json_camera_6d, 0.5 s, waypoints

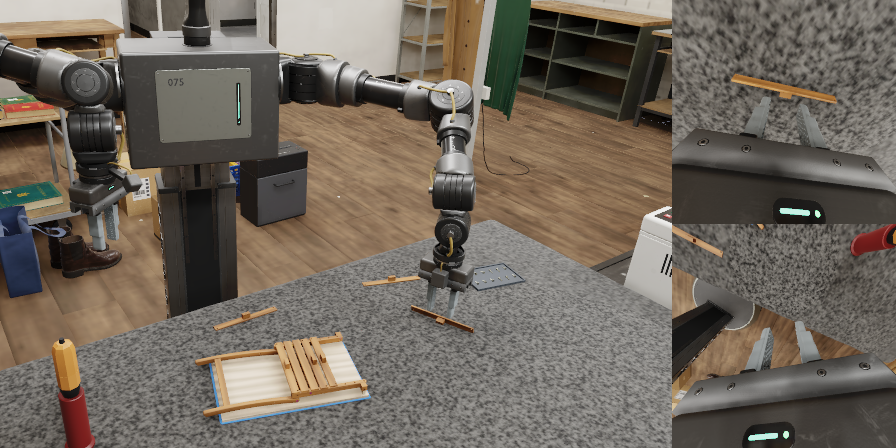R -428 26 1155, -6 89 45, -28 41 -87, 32. L 238 191 1410, -5 90 44, 84 28 -47, 38. Base. Camera 829, 5 -90 -44
{"right": {"position": [-0.428, 0.026, 1.155], "rotation": [0.958, 0.174, -0.228, -0.281, 0.414, -0.866], "gripper": 0.032}, "left": {"position": [0.238, 0.191, 1.410], "rotation": [0.541, -0.347, 0.766, 0.839, 0.280, -0.466], "gripper": 0.038}, "base": [0.000, 0.000, 0.000]}

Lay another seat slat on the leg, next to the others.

{"right": {"position": [-0.428, 0.026, 1.155], "rotation": [0.958, 0.174, -0.228, -0.281, 0.414, -0.866], "gripper": 0.032}, "left": {"position": [0.239, 0.211, 1.421], "rotation": [0.537, -0.348, 0.769, 0.842, 0.278, -0.462], "gripper": 0.038}, "base": [0.000, 0.000, 0.000]}
